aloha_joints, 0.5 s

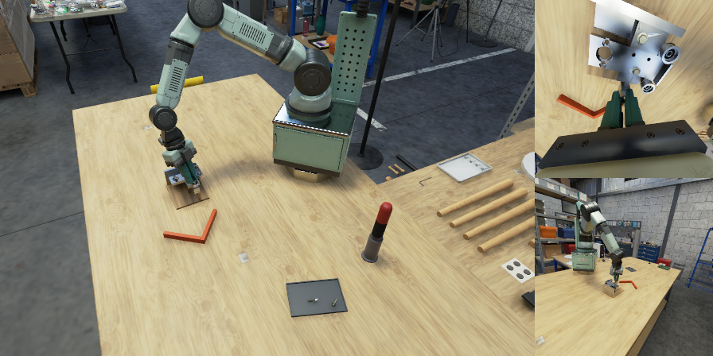R joints 75 56 30 104 -16 39 -115, 306 -340 91, 7 32 -94, -97 26 1, 11. Camera 1030 166 841, -71 -24 -66, -32 95 1
[1.310, 0.980, 0.525, 1.809, -0.284, 0.682, -2.011, 0.11]

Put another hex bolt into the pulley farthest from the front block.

[1.310, 0.980, 0.525, 1.809, -0.284, 0.682, -2.011, 0.27]
